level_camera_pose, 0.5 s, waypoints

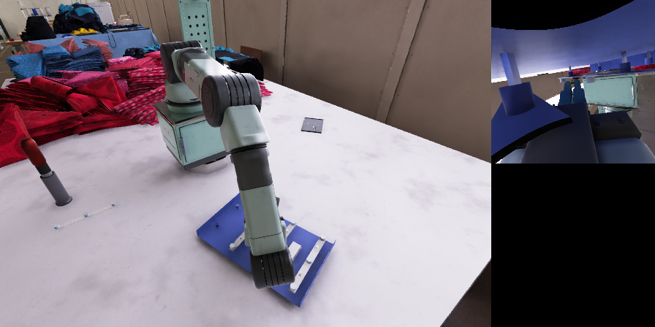R 28 498 465, -4 37 93, -100 0 -4, 6. Camera 553, -2 58 82, 100 3 0
R507625366496537593400500496006

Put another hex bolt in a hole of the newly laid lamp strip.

R507625366496537593400500496000
